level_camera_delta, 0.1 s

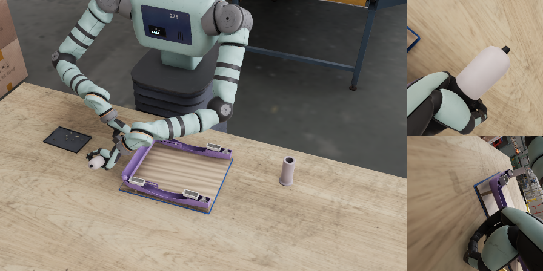R -282 1132 1277, -8 95 -30, 97 1 -23, 0, tips 15 34 90, 16 43 91, 6 37 53. L -370 1059 1143, -97 5 22, 4 -91 41, 0, tips 13 -31 102, 17 -36 103, 4 -35 101. Base. Camera 1132, 0 64 77, 100 -1 0

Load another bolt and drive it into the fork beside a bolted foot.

R499502500500500500500t500510495i503489492m500500500 L500500501500500499500t507482493i497521486m500500500
